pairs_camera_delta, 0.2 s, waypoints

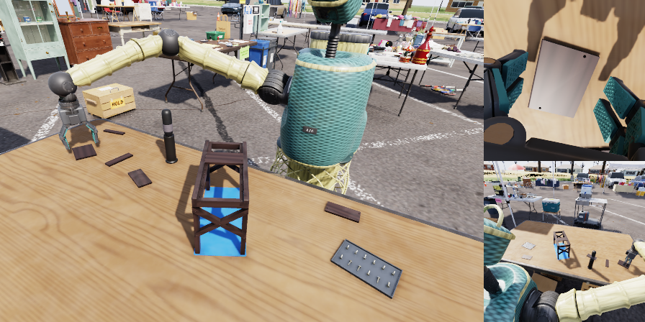R -649 -78 1057, -4 85 53, 81 -28 51, 90. Base. Camera 564, 5 -85 -53

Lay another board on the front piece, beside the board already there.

position x=-4 y=+11 z=+8 rotation rx=+0.0 ry=-0.3 rz=+0.3 | base forward=+0 left=+0 turn_left=+0.0
